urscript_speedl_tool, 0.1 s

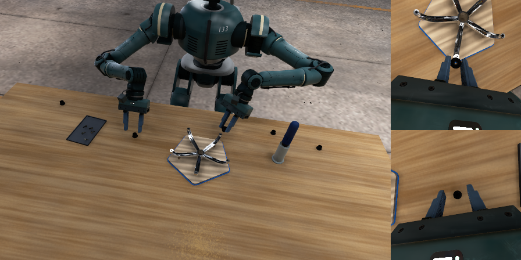R -201 756 705, -7 87 -49, -99 0 16, 46. L 163 718 696, -36 87 -34, -69 -1 72, 22. Base. Camera 808, 5 73 68, 100 -6 0

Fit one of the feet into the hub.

speedl(in_tool([0.000, 0.000, 0.000, 0.00, 0.00, 0.00]), a=5) # right
rq_move(148) # right
speedl(in_tool([0.025, 0.007, 0.036, -0.02, 0.07, -0.01]), a=5) # left
rq_move(210) # left
set_base([0.000, 0.000, 0.00])
